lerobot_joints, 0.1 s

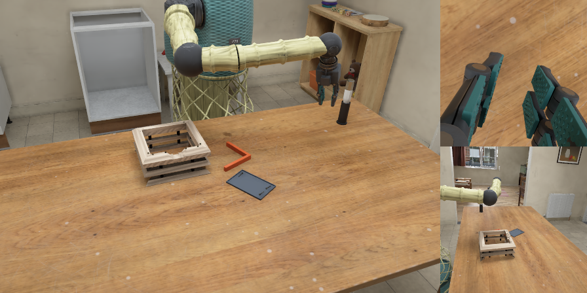R joints 86 22 97 94 -84 -83 -56, 734 120 203, -8 26 -96, 80 59 9, 34. Torso joints 624. Base. Camera 1705 -862 816, -74 39 -54, 46 89 1
{"j1.pos": 85.8, "j2.pos": 21.8, "j3.pos": 97.1, "j4.pos": 93.6, "j5.pos": -84.2, "j6.pos": -82.8, "j7.pos": -55.9, "grip.pos": 30, "t1.pos": 623.6, "forward.pos": 0.0, "left.pos": 0.0, "turn_left.pos": 0.0}

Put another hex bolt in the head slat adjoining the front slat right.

{"j1.pos": 82.6, "j2.pos": 26.1, "j3.pos": 98.7, "j4.pos": 92.7, "j5.pos": -83.3, "j6.pos": -81.3, "j7.pos": -59.6, "grip.pos": 30, "t1.pos": 631.3, "forward.pos": 0.0, "left.pos": 0.1, "turn_left.pos": 0.0}
